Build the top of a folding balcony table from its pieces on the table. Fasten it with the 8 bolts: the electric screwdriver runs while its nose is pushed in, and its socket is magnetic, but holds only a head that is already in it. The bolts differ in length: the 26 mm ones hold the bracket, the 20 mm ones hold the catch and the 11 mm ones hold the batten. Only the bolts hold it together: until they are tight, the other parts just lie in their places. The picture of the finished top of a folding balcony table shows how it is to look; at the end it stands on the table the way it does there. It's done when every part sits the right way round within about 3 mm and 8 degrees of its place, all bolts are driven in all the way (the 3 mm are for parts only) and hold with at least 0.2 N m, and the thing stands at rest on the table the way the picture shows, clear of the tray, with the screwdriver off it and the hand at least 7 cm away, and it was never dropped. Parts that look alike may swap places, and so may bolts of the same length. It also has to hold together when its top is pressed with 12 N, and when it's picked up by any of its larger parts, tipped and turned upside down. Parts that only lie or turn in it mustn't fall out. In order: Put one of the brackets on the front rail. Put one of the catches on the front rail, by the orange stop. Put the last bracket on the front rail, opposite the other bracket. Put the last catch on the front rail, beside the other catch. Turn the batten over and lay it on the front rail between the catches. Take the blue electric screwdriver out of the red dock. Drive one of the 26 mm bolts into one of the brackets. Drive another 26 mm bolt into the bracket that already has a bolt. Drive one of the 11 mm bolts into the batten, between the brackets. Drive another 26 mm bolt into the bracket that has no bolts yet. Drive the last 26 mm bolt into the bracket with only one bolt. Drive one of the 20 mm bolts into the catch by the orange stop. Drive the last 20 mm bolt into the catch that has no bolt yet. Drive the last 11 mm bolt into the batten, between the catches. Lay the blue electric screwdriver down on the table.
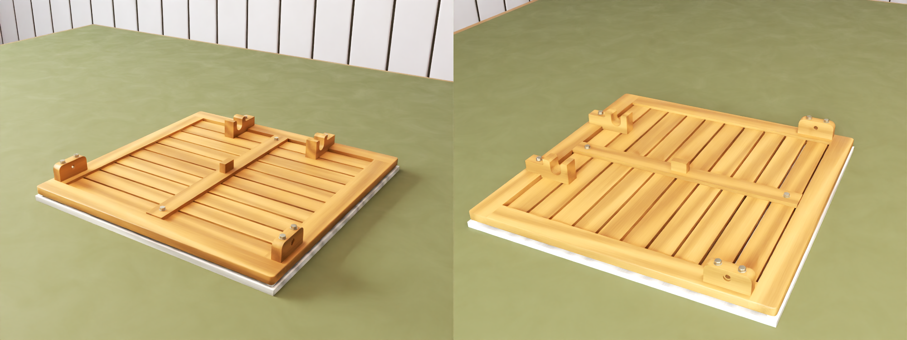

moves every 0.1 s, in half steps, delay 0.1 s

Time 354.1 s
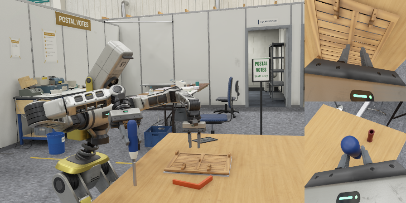C507 R482567517534570437412500453033e395541530 L549608647500600499404500528032e532546717

R515516568500460500500
R515516570500460500500
R511518571500462500500
R509518567500466500500
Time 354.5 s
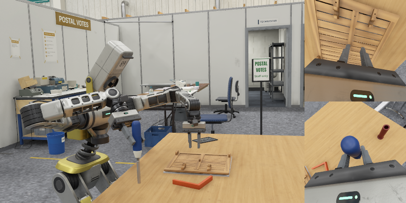C507 R485570532551570449429500429033e393543530 L549608647500600499404500528032e532546717

R509516557500470500500
R506512542500476500500
R503508525500484500500
R502504513
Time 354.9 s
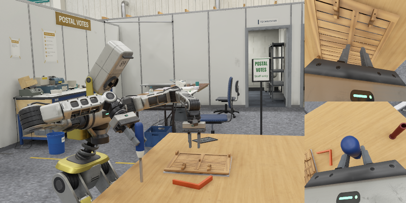C507 R487573542559570459444500417033e392544530 L549608647500600499404500528032e532546717

R501500504500498500500
R500498502
hold
hold
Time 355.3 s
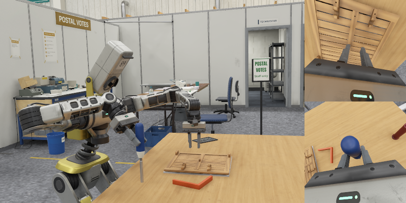C507 R487574544560570461446500416033e392545530 L549608647500600499404500528032e532546717

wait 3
B500500499
R496498499 L498500498 B498500495
R489498494500502500500 L498500489500502500500 B496500488
R480498490500504500500 L496498479500506500500 B494500479
R472498486500506498500 L496498471500508500500 B492500470
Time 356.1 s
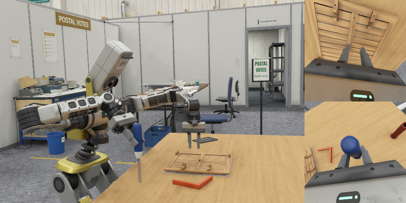C507 R484574543559570460445499417033e388545531 L548608644500600499405500530032e533546715

R471498484500508498500 L496500467500508500500 B489500462
R468498486500508500500 L494500468500506500500 B486501456
R469498490500506500500 L492500470500506500500 B484501449
R471498492500506500500 L491500472500506500500 B483501442
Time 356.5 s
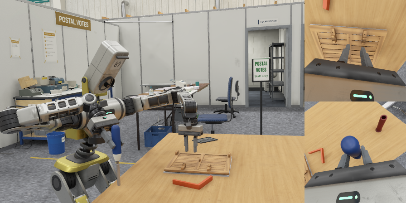C507 R462574537553570452432500426033e366547539 L541608627499600500411499545032e536546699

R471498490500508500500 L489500471498506500500 B482501436
R473498493 L489500475498506500500 B480501431
R476498497498506500500 L490498480500506500500 B478501427
R478498500 L489498482500506498500 B477502423
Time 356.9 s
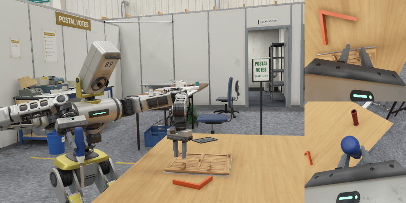C507 R427574535540570441417500444033e334550559 L525608604499600499423500564032e534546676

R482498500500504500500 L491500486e493492482 B476502420
R485498501500504500500 L492500488500504500500 B475502417
R485498501500504500500 L492498490 B475502416
R489498502 L491500494 B475502415
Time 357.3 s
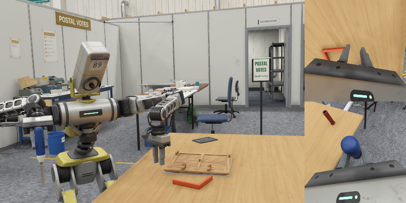C507 R381574546521570431404500471033e297552600 L496608583499600500446499584032e523545646

R495498503 L496500497 B475502415
R498498502 B475502416
R500496500 B476502418
R506496499 L504500503 B477502420
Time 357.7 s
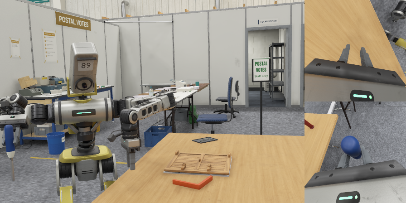C507 R350574564505570429400500493033e282552630 L470608574500600501466499594032e513545632

R509498496 L507500503 B478502423
R511500494500498500500 L511500504498498500500 B478501428
R514498492500496500500 L515500507500496500500 B480501433
R516498491500496502500 L519500508500496502500 B482501438
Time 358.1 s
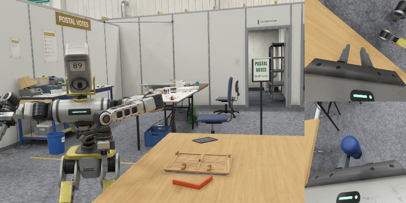C507 R325574588489570429401500516033e273551667 L444608572500600500488500599032e498545618

R519498487500496502500 L521500506500496502500 B484501443
R519500485500494500500e503484482 L524500505500494500500 B485500450
R520498483500494500500 L526500505500494500500 B487500458
R522498480500494500500 L527502505500494500500 B489500465
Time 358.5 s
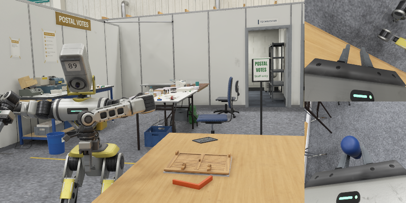C507 R311574608478570432405500530033e272548697 L426608575499600500502500600032e488544611

R525500478500494500500 L531504506500494500500 B492501473
R523498478498492500500 L532500504500492500500 B495501480
R525496476498492500500 L534500505500492500500 B497500489
R525498476500492500500 L534500505500492500500 B497499497
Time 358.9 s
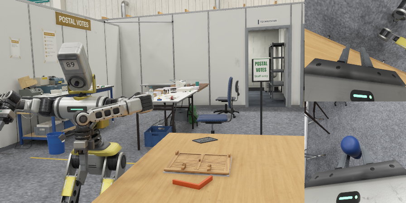C507 R310574614477570432405500532033e273547702 L424608577499600500505500600032e488545611

R523498476500492500500e507484475 L533500507500492500500 B494500505
R523498478500492500500 L531500508500494500500 B486500511
R524496480500494500500 L531500508500494500500 B477500517
R525496487500494500500 L529496510500494500500 B468499523
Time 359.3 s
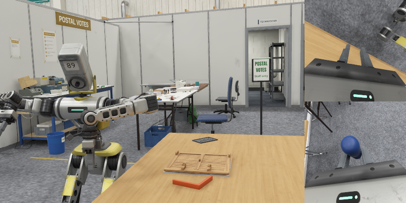C507 R316574610481570431403500526033e275544698 L433609581499600500499500600032e495546618

R523496486498494500500 L527498507500494500500 B461499529
R521496486498494500500 L527500507500494500500 B454499535
R521498486500494502500 L525498509500494500500 B448498540
R522498490500496502500 L523498509500494500500 B442497544
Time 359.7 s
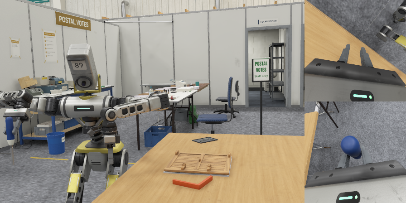C507 R335574617492570429401500512033e283542698 L455608605499600500484500599032e514547655

R518498491500496500500 L519498508 B437497548
R516498493 L517500509500498500500 B433497551
R515498495498496500500 L517500509500496500500 B431497553
R513496496498496500500 L513500507 B429497554
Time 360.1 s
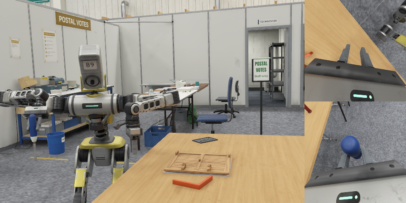C507 R358574633504570429400500495033e293541705 L478608642499600500467500594032e528548702

R509498498 L507500505 B428496555
B428496555
B429496554
R498498502 B431497553
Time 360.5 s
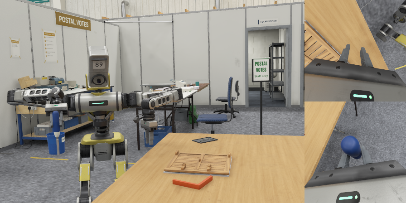C507 R376574653515570430402500479033e300541713 L493608681499600500453500588032e533548741

R496498501 L496498497 B434497550
R492498500 L493498495 B439497547
R485498501500502500500 L490500490500502500500 B444498543
R484498501500504500500 L490502488500504500500 B450498539
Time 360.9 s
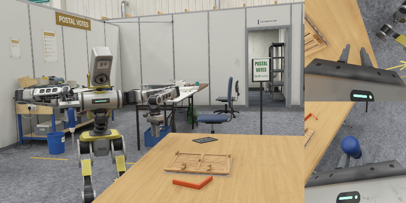C507 R390574680526570433407500463033e305541729 L501608726499600499439500579032e530548796

R482498500500504500500 L489500486500504500500 B456499533
R480500500500504500500 L485500483500504500500 B463499528
R476500499500504500500 L485500481500504500500 B471499522
R476498499500506500500 L485500481500506500500 B480499516
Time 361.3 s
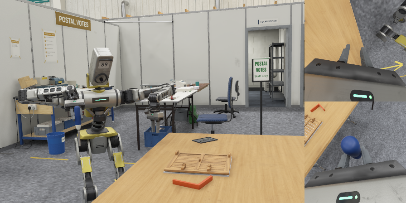C507 R392574695530570435409500458033e304542736 L500608747499600499435500576032e526547815

R474498499500506500500 L484500479500506500500 B488500509
R476500499500506500500 L486502479500506500500 B497501505
R482500500500504500500 L489502486 B507501508
R496500499 L499502496 B518500517
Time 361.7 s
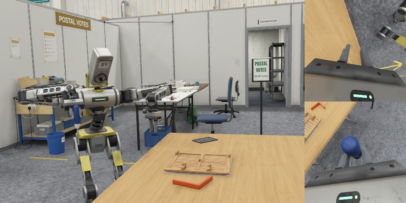C507 R389574700529570435409500459033e302544740 L497608752499600499436500576032e523547819

R517500497500496500500 L510502510502496500500 B529500528
R533500498500492500500e521486488 L518502524502492500500 B539501538
R539500499500492500500 L521500530500492500500 B548502547
R538498501500492500500 L520500532500492500500 B556503554
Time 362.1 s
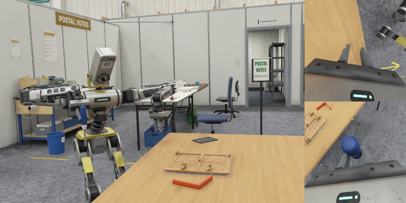C507 R405574690536570438413500450033e314543723 L508608752499600500428500570032e528547821

R534498503500492500500 L515500529500492500500 B562504560
R528498503500494500500 L510502524500494500500 B566504563
R520498504500494500500 L506502520500494500500 B568504565
R512498502 L504500513 B568504566
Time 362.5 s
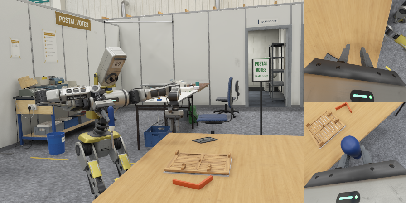C507 R448574672549570447427500432033e352541686 L535608756500600499414500552032e540548829

B565504564
R499498504 L502500500 B561504560
R490496500498502500500 L499500494500502500500 B556503554
R485496495498504500500 L497500485500504500500e503490482 B549502547
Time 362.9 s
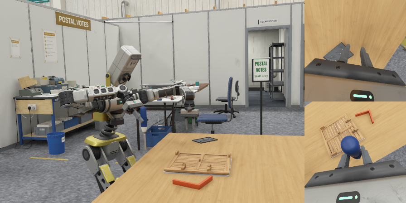C507 R496574660559570460444500417033e403541651 L562608761500600499405500531032e553549833

R478498490500506500500 L496498477500506500500 B539501538
R472498488500508500500 L498496471500508500500 B529501529
R466496485500508498500 L498498467500508500500 B518500518
R465498483500508498500 L499500463500508500500 B508500508
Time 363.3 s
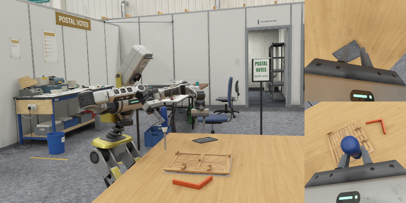C507 R515574656561570463449499414033e419542641 L575608760500600499403500526032e558547831

R463498481500508500500 L495498462500510500500
R468496486498508500500 L496498469
R482498490 L498500479500504500500
R493498495500502500500
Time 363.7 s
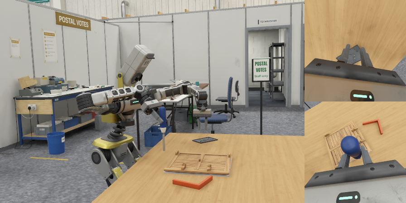C507 R511574652560570460445500417033e416544640 L576608753499600500405499530032e561546824

R496498499 L498500498
L500500500
hold
hold
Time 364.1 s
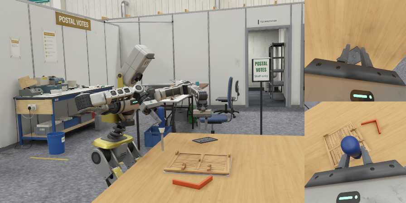C507 R510574651559570460444500417033e414545640 L576608752499600500405499531032e562546822

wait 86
L501500504500496500500
L504502509500490500478
L509502518500482500500
L511504525500474500500
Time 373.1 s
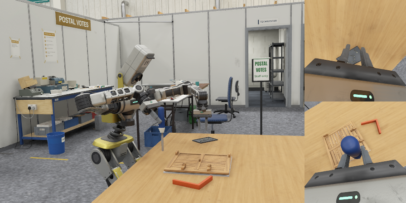C507 R510574651559570460444500417033e414544640 L577608753499600500403499526015e561547824

L514506535500468500500
L516508542500464500500
L518512544500460500500
L518516542502460500500
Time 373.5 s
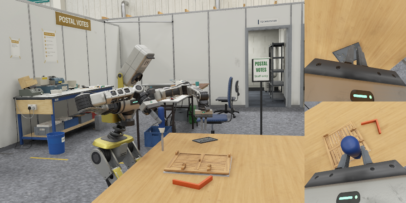C507 R510574651559570460444500417033e414545640 L580610761499600499400499502009e559548831

L518518542502460500500
L520520545500460498500
L520520545500462498500
L520522545502462500500
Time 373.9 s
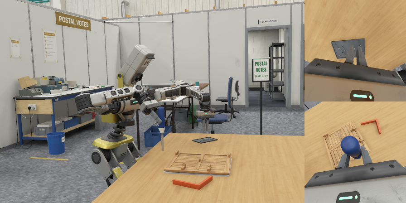C507 R510574651559570460444500417033e414545640 L583613769500600499403500476009e557550836

L520526543502460500500
L519530540500462500500
L517534536500464500500
L516536532500468500500
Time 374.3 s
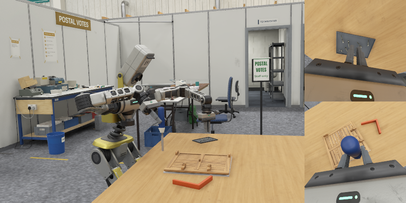C507 R510574651559570460444500417033e414545640 L588619779500600500415500447009e554553842

L512538523500478498500e497504507
L505536515500486498500
L503526507
L503516505
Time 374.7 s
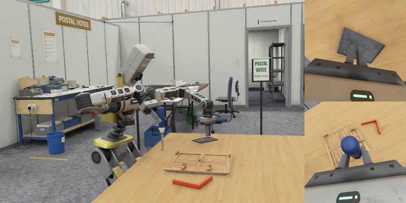C507 R510574651559570460444500417033e414544640 L590626783500600500424500435009e554554843

hold
hold
hold
hold
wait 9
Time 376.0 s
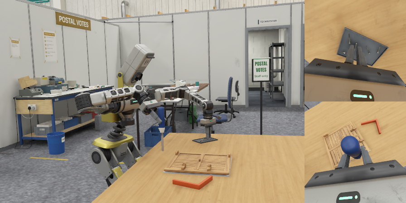C507 R510574651559570460444500417033e414544640 L590628783501600500424500435009e554555843

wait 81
L500502500
hold
L500504500
L500508500500498502500
L498510500
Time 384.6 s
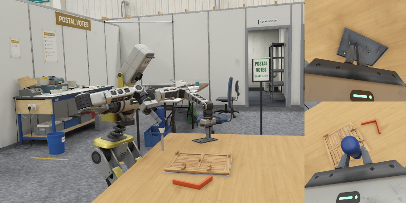C507 R510574651559570460444500417033e414544640 L590629783500600500425500434009e554555843

L498512500
L498510498
L498510500
L498508500
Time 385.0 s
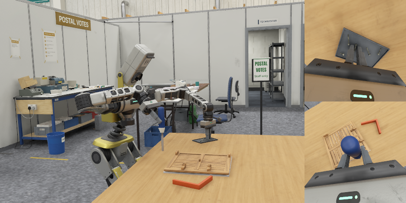C507 R510574651559570460444500417033e414544640 L590632783500600500425500434009e554556842

L500504500
hold
hold
L500502500500500500497
hold
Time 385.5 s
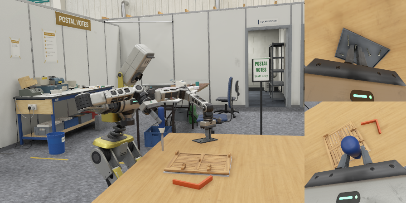C507 R510574651559570460444500417033e414544640 L590632783500600500425500434003e555556842

L500502500500500500497
hold
hold
hold
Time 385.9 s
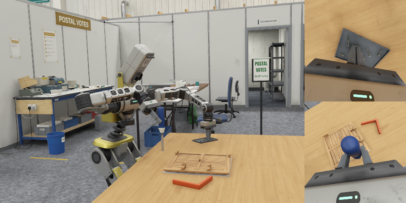C507 R510574651559570460444500417033e414544640 L590632783500600500425500434002e555556842

hold
L500500500500500500508
hold
hold
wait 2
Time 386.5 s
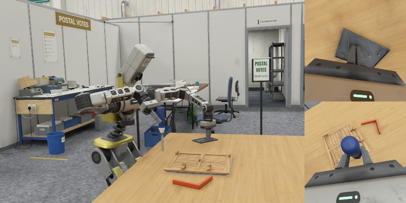C507 R510574651559570460444500417033e414544640 L590632783500600500425500434002e555556842

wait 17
R503496505
R510494512500498500500 L500496500
R525488527500496500500 L500490500
R543482543500494500500 L502484498
R560476561500492500500 L499480494498502500500
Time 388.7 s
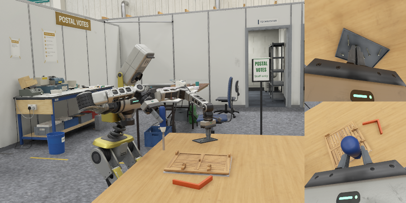C507 R514572655560570461446500416033e422541640 L590631783500600500425500434002e554555842

R569474575500490498500 L496478489494504499500
R572474581500488498500 L490480478488508500500
R573476584500488498500 L486484465480512500500
R571480583500488500500e593464536 L482486456474516499500
